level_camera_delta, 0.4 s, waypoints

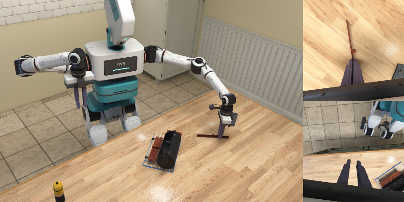R -298 796 1139, 0 100 0, 88 0 47, 21. L 473 1076 1285, 0 100 0, 2 0 100, 3. Base. Camera 1094, 3 55 83, 100 -6 0

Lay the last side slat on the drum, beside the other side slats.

R543528511524541508500 L434409494501468500497 B500500500
